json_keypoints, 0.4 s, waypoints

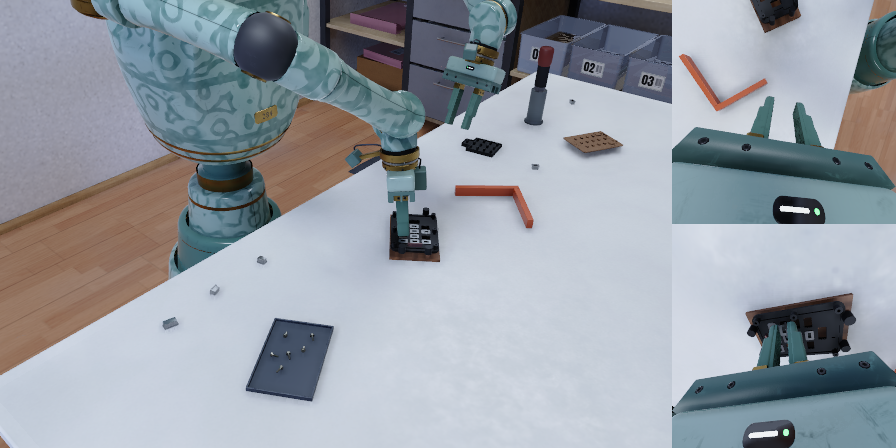R 470 35 795, 16 -5 -99, -59 80 -14, 11. L 411 295 901, 0 -42 -91, -100 1 0, 28. Base. Camera 1016 -773 1446, -55 62 -55, 75 66 0
{"right": {"points": [450.0, 41.1, 913.3, 478.8, 22.7, 797.2, 460.4, 47.8, 792.9]}, "left": {"points": [410.9, 345.6, 1009.7, 386.6, 295.3, 900.9, 434.5, 294.9, 900.9]}, "base": [0.0, 0.0, 0.000]}

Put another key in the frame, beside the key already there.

{"right": {"points": [450.6, 41.4, 909.7, 478.1, 24.4, 793.3, 462.4, 46.1, 789.6]}, "left": {"points": [410.9, 345.3, 1009.8, 386.5, 295.1, 901.0, 434.4, 294.7, 901.0]}, "base": [0.0, 0.2, 0.000]}
